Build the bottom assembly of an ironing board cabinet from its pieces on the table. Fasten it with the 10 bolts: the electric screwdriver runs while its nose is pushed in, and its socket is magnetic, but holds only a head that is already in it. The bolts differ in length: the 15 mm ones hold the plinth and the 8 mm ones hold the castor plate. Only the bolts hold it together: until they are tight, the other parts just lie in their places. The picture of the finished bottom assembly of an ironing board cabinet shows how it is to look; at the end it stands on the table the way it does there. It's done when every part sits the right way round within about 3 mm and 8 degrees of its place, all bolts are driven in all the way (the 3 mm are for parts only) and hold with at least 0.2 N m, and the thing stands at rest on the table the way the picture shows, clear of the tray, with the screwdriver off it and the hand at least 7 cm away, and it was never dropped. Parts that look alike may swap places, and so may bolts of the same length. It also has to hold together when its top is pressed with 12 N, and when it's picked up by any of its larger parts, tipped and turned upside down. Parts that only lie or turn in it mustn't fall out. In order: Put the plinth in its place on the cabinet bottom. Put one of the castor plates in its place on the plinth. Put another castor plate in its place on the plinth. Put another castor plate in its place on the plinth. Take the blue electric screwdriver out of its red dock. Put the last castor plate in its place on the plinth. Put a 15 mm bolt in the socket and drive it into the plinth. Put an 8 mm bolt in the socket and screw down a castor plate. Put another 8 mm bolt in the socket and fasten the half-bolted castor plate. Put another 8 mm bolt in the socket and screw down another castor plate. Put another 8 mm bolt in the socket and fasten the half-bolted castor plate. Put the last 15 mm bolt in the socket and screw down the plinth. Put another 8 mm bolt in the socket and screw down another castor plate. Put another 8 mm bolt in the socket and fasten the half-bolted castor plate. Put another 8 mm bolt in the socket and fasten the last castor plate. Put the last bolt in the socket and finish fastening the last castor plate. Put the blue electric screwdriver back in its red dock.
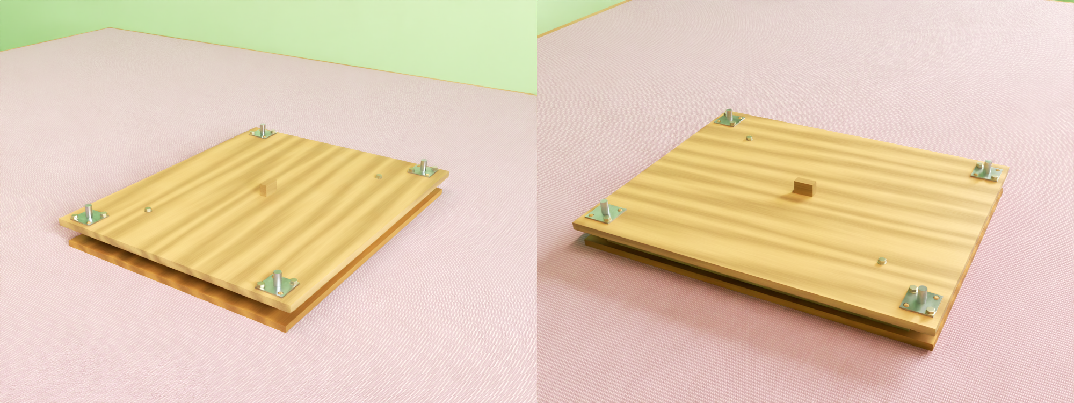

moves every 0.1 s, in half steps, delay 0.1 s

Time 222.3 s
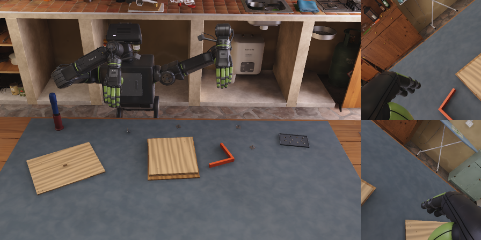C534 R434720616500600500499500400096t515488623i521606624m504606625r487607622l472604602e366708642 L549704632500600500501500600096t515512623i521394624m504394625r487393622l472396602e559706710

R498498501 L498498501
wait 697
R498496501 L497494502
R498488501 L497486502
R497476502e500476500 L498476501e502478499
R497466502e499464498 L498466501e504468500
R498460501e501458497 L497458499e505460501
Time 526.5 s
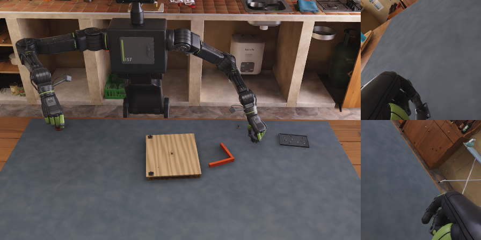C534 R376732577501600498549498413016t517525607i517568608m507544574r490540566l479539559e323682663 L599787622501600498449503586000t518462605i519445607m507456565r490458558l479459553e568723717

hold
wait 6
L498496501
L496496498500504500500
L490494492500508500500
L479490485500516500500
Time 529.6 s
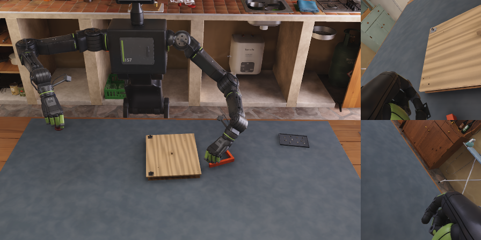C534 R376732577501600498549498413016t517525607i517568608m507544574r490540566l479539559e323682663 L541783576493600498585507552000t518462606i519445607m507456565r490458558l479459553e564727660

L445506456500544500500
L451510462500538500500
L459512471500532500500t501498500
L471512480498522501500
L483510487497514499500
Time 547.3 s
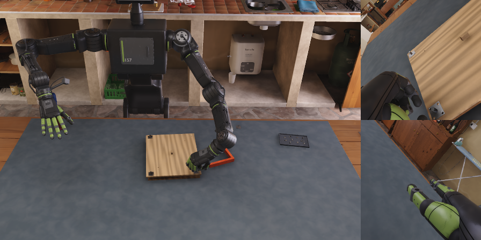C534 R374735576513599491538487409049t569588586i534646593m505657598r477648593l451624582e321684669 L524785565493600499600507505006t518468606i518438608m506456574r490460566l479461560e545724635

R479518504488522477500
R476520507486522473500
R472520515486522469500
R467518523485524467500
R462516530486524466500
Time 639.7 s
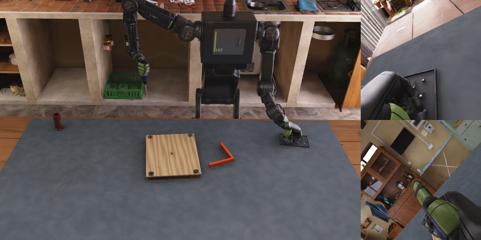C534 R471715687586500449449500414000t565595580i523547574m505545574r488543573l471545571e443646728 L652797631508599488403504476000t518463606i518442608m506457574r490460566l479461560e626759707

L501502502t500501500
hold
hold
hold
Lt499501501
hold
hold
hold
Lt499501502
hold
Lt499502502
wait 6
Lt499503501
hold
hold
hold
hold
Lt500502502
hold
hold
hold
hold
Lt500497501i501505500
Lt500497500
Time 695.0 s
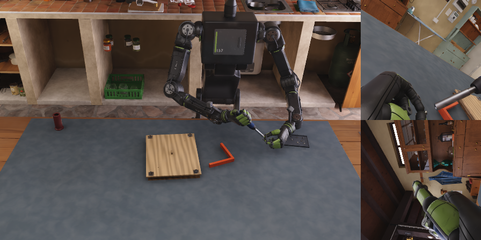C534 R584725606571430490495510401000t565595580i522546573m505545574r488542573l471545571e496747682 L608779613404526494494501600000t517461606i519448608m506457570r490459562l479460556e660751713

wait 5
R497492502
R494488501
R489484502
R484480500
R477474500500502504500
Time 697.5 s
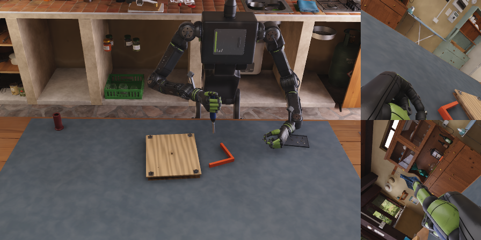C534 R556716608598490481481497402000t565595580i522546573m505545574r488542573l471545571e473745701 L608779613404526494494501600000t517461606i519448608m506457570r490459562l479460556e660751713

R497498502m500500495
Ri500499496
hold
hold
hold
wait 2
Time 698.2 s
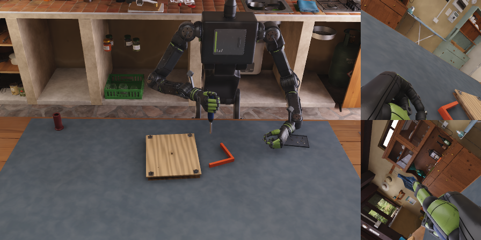C534 R555716608598491481481497402000t565595580i522546573m505545574r488542573l471545571e473746702 L608779613404526494494501600000t517461606i519448608m506457570r490459562l479460556e660751713

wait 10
Lt500499500
hold
hold
hold
L500496500500500496500t500498499
L503496498499502491500
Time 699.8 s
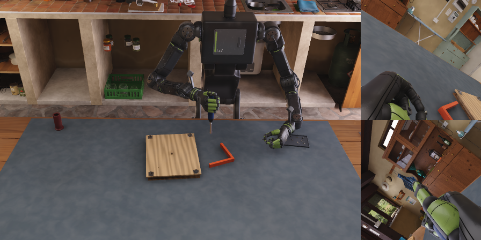C534 R555716608598491481480497402000t565595580i522546573m505545574r488542573l471545571e473746702 L608779613404527494494501600000t517461606i519448608m506457570r490459562l479460556e660751713

L506498494500504484500
L508502490500506477500
L510506489500508469500
L512508488500508465500e541466468
L512510485499508463500
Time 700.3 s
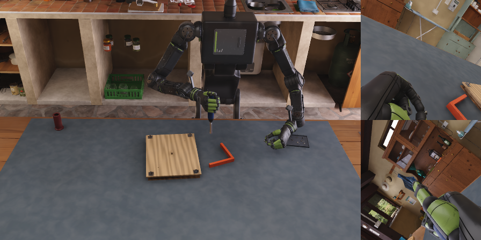C534 R555716608598491481480497402000t565595580i522546573m505545574r488542573l471545571e473745702 L610781611411546499500502600000t517461606i519448608m506457570r490459562l479460556e668745708

L512510485498508462500
L513512487498508462500
L512510488498508462500
L512510488497510460500
L512510488495510461500
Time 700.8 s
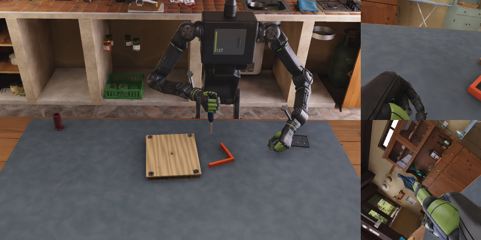C534 R555716608598491481480497402000t565595580i522546573m505545574r488542573l471545571e473745702 L614786607433574503508503600000t517461606i519448608m506457570r490459562l479460556e674738699

L509512488495508461500
L509512488495508461500
L509512488493510462500
L507514489491510463500
L508514490493508465500
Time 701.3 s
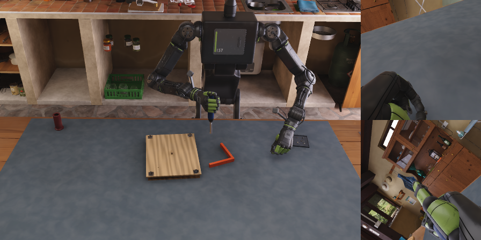C534 R555716608598491481480497402000t565595580i522546573m505545574r488542573l471545571e473745702 L618790603460592504517504598000t517461606i519448608m506457570r490459562l479460556e674736694

L506514491494506471500
L506514494495504477500
L502514496495504484500
L502514499498502489500
L501512502
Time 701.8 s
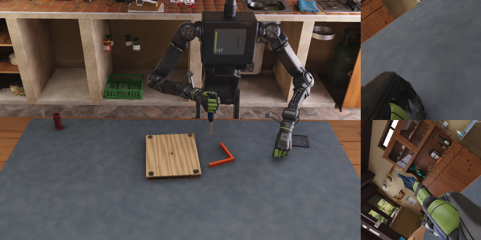C534 R555716608598491481480497402000t565595580i522546573m505545574r488542573l471545571e473745702 L621795600485599500524504597000t517461606i519448608m506457570r490459562l479460556e670738690

L499508503
L499506503
L499504503
Lt500499500i500501500
Lt500502500i500498500
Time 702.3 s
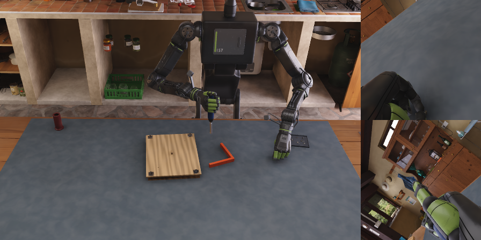C534 R555716608598491481481497402000t565595580i522546573m505545574r488542573l471545571e473745702 L621797600486599500524504597000t517461606i519448608m506457570r490459562l479460556e669738690

Lt500504500i499496500
R499498503 L499502503
Lt500501500i499496500m500500501r500500501l500500501
Lt501499500m500500502r500500502l500500502
Lm500500502l500501502
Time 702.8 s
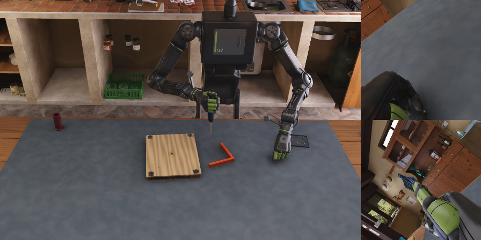C534 R555717608598491481480497402000t565595580i522546573m505545574r488542573l471545571e473745702 L621798600486599500524503597000t517464606i518443608m506457571r490459562l479460556e669738690

Lm500500502r500500502l500501502
L501492502m500500502
L501488502r500500502l500500501
L504482502r500501501l500500501
L507480503
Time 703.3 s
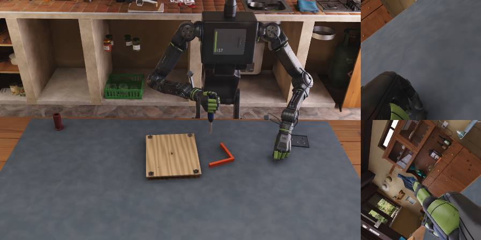C534 R555717608598491481481497402000t565595580i522546573m505545574r488542573l471545571e473745702 L621796600486599500524503597000t518463606i518442608m507457573r490459565l479461559e670738691

L507484503
L505490501
hold
L501496502
hold
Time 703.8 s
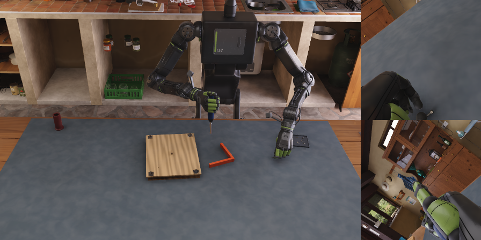C534 R555717608598491481481497402000t565595580i522546573m505545574r488542573l471545571e473745702 L623794600486599500524503597000t518463606i518442608m507457574r491460566l479461559e671737691

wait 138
L499496503
L499494503
L499492503500496500500
L499490503500490500500
L500490504498484501500
L501494506498480501500
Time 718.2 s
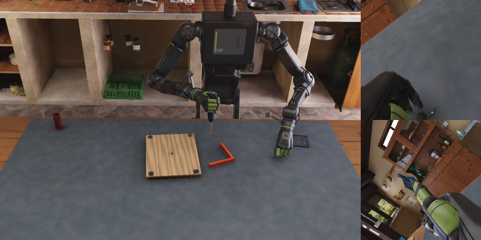C534 R555717608598491481481497402000t565595580i522546573m505545574r488542573l471545571e473745702 L623792601486599499519503598000t518463606i518442608m507457574r491460566l479461559e671738692

L501502506500482500500
L502506503499486498500
L499508503499490498500
L499506503
L499502503
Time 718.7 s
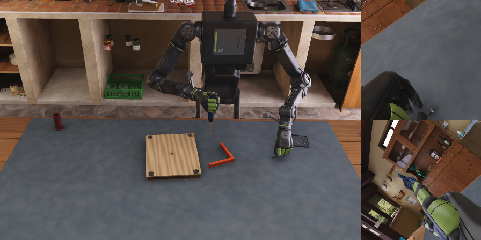C534 R555717608598491481481497402000t565595580i522546573m505545574r488542573l471545571e473745702 L623794601486599497505504600000t518463606i518442608m507457574r491460566l479461559e668741694

hold
hold
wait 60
L500498500
L497500499500502500500
L495504499
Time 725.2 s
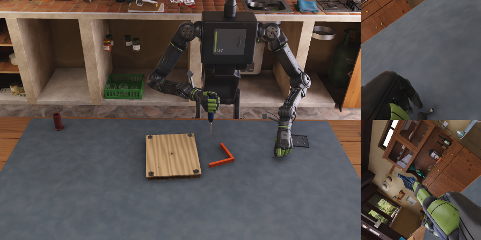C534 R555717608598491481481497402000t565595580i522546573m505545574r488542573l471545571e473745702 L623794601486599497506504600000t518463606i518442608m507457574r491460566l479461559e668741694

L493508497500504500500
L493510497
L496508498
L498508501
L499508503
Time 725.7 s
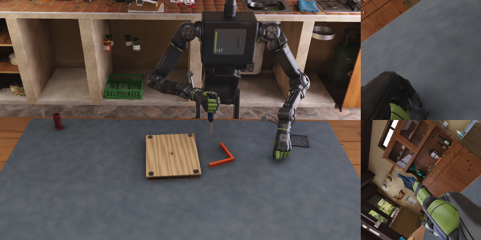C534 R555717608598491481480497402000t565595580i522546573m505545574r488542573l471545571e473745702 L622797600486599497508504600000t518463606i518442608m507457574r491460566l479461559e667742693

L499508503
L501504502
L501502502
Li500501499
Li500502499m500500499r500500499l500500499
Lm500500498r500499498l500500498
Li500501500m500500497
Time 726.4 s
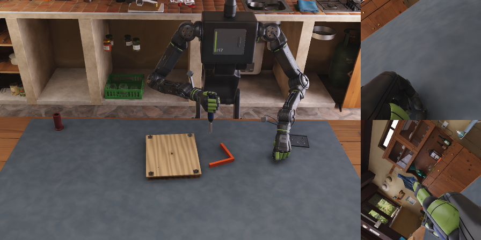C534 R555717608598491481481497402000t565595580i522546573m505545574r488542573l471545571e473745702 L622798600486599497508504600000t518463605i519444607m507457571r491459564l478461558e666742693

Li500499501m500500502r500500502l500500501
Lm500500502r499500502
Lt499501502m500500502
Lm500499501
hold
Ll501500500
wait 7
Lt499501502
hold
hold
hold
Lt499502501
hold
hold
hold
hold
hold
Lt500497501i500505500
Lt500496500
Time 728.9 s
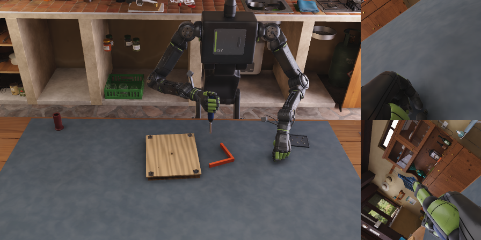C534 R555717608598491481480497402000t565595580i522546573m505545574r488542573l471545571e473745702 L621798600486599497508504600000t517464606i519443608m507456574r490459566l479461559e666742693

Li500505500
Lt500497500
Lt500501500i500501499
Lm500500499r500500499l500500499
Lm500500498
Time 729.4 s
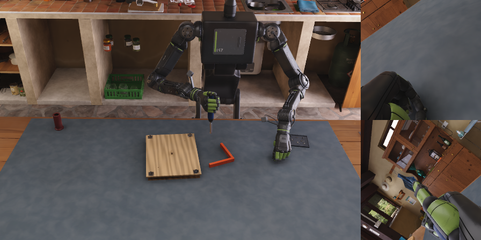C534 R555717608598491481481497402000t565595580i522546573m505545574r488542573l471545571e473745702 L622798600486599497508504600000t518461606i519447608m507456574r490459566l479461559e666742693

Lr500500499
Lr500500499
hold
hold
Ll500500499
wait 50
Li500501500m500500499r500500499
Lm500500498l501500499
Lr500500498
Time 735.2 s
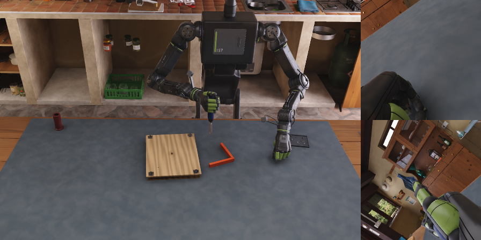C534 R555717608598491481481497402000t565595580i522546573m505545574r488542573l471545571e473745702 L622798600486599497508504600000t518461605i519447607m507456572r490460564l478461557e666742693

Lt500499500
L499500503
L500496504
L499492503
L501486502
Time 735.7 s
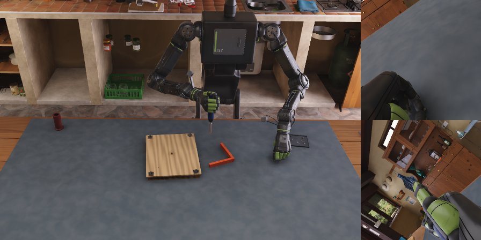C534 R555717608598491481481497402000t565595580i522546573m505545574r488542573l471545571e473745702 L622798600486599497508504600000t518461606i519447608m507456571r490460562l479461557e666742693

L501484502
L499484503
hold
hold
hold
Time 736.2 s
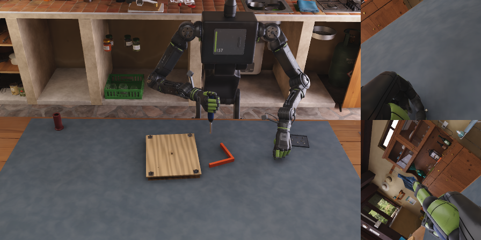C534 R555717608598491481481497402000t565595580i522546573m505545574r488542573l471545571e473745702 L622796600486599497508504600000t518461606i519448608m507456571r490460562l479461557e667741693

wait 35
R499494503 L499496503
R501490502501498502500 L499494503501500502500
R507484503499496498500 L499490503501500506500
R512476504499494494500 L498486504500500512500
R519472505500492488500 L495484508500500519500
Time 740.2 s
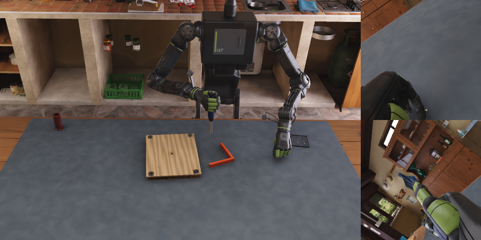C534 R556715608598490482482497402000t565595580i522546573m505545574r488542573l471545571e472745701 L621795601484599498508503600000t518461606i519448608m507456571r490460562l479461557e668741693

R529466506501490483500 L494482509501498525500
R536464506501486478500 L494482509502496527500
R541466505499484475500 L493486511503498528500
R539474502499484475500e458424420 L491488512503498528500i500502500
R535478500500484474500 L492488510501498528500
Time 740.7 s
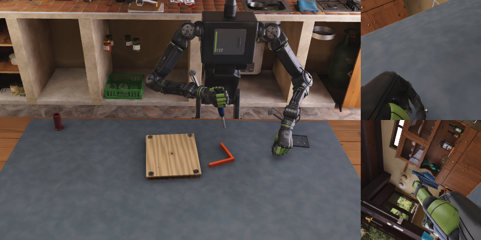C534 R564706610596473493493498400000t565595580i522546573m505545574r488542573l471545571e471739691 L619791603463593499506503600000t518461606i519448608m507456571r490460562l479461557e671739696

R535478500500484474500 L492486510501498528500
R543478502499484472500 L493488511502498527500t500498499i500501499
R546480502499482472500 L493490511501498525500
R545482501500482474500 L493490511500498526500
R540486497500484477500 L492490510501496528500
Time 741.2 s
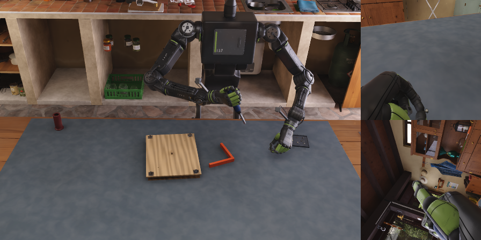C534 R576700609584446509509498400000t565595580i522546573m505545574r488542573l471545571e475728672 L616788605439579499503503600000t518461606i519448608m507456570r490460562l479461557e674739700

R534490498499488479500 L490490511501496528500
R525492499500490484500 L488488512502498529500
R516492500501494490500 L487488513501498532500
R509494499501498495500 L485486514500498535500
L484488517500496538500
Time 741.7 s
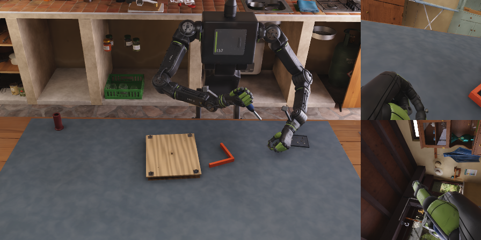C534 R583698609574434516518496402000t565595580i522546573m505545574r488542573l471545571e483728666 L613784608419559498499502600000t518461606i519448608m507456570r490460562l479461557e671743705

R499496503499500498500 L486486516500496538500
L485484514500498535500
L486482511500498531500
L486484508500498523500
L490486506500498516500
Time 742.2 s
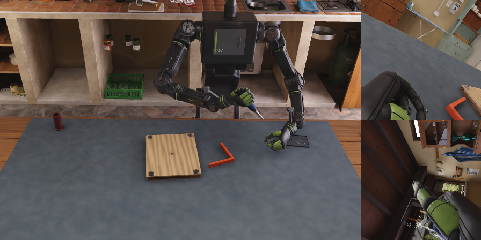C534 R584698608573433516518495402000t565595580i522546573m505545574r488542573l471545571e484728666 L609780611406533496496501600000t517461606i519448608m507456570r490460562l479461557e664749710

L493490504
L498492504499500503500
hold
hold
hold
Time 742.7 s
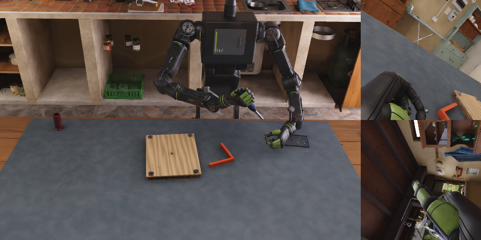C534 R584698608573433516518496402000t565595580i522546573m505545574r488542573l471545571e484728666 L608778611404526495495500600000t517461606i519448608m507456570r490460562l479461557e661750711

L497496502
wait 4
L498496501
L498492501
hold
hold
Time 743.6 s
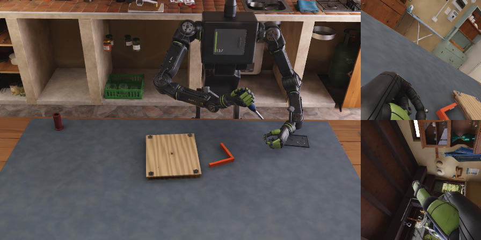C534 R584698608573433516518496402000t565595580i522546573m505545574r488542573l471545571e484728666 L607777611404526495495500600000t517461606i519448608m507456570r490460562l479461557e662750711

hold
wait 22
Lt501499500
hold
hold
hold
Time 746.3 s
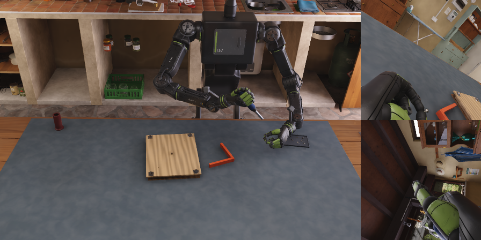C534 R584698608573433516518496402000t565595580i522546573m505545574r488542573l471545571e484728666 L607777611404526495495500600000t518461606i519448608m507456570r490460562l479461557e662750711

Li500502499
hold
hold
Lt500498499
hold
hold
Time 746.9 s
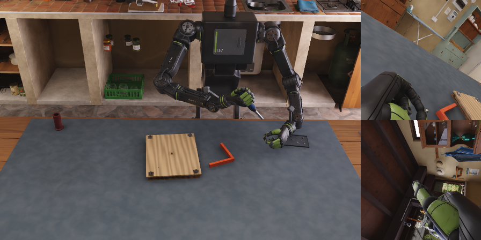C534 R584698608573433516518496402000t565595580i522546573m505545574r488542573l471545571e484728666 L607777611404526495495500600000t518461606i519448608m507456570r490460562l479461557e662750711

hold
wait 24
Lt499498499
hold
hold
hold
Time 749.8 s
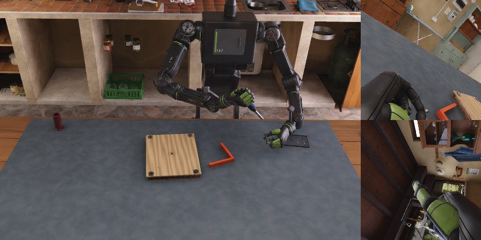C534 R584698608573433516518496402000t565595580i522546573m505545574r488542573l471545571e484728666 L607777611404526495495500600000t517461606i519448608m507456570r490460562l479461557e662750711

hold
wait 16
Lt501498499
Li500501499
hold
hold
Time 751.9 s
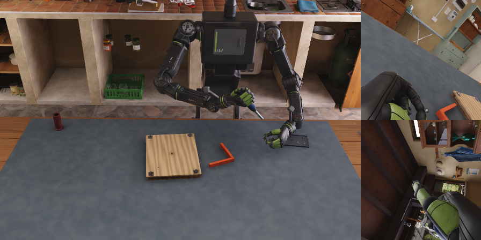C534 R584698608573433516518496402000t565595580i522546573m505545574r488542573l471545571e484728666 L607777611404526495495500600000t518461606i519448608m507456570r490460562l479461557e662750711

hold
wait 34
R497504502
R495516503497500499500
R495538503496502498500
R495560503495504496500
